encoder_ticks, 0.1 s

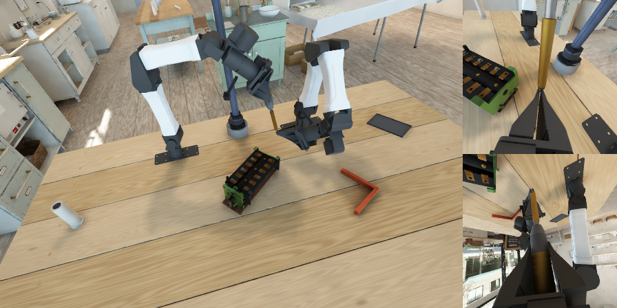R joints 72 -4 87 45 89 -1, 182 84 268, 22 75 -63, -96 29 0, 30. L joints 6 10 131 75 35 44, 197 126 113, -42 -78 -47, -86 51 -7, 3. Camera 820 -148 682, -70 9 -70, 23 97 -11
2869,2006,3043,2560,3062,2041,30,2122,2157,3538,2899,2444,2553,3

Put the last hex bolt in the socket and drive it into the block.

2869,2061,2959,2625,3062,2041,25,2122,2157,3538,2900,2444,2553,0
